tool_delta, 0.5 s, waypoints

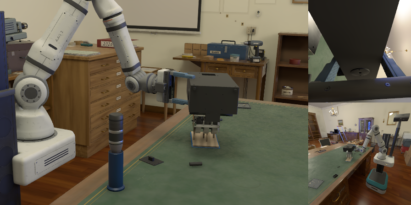R 128 255 1245, 83 1 -56, 1 -100 0, 79. Base. Camera 461, 1 24 97, 100 -3 0

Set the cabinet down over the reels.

R545494469499500501490
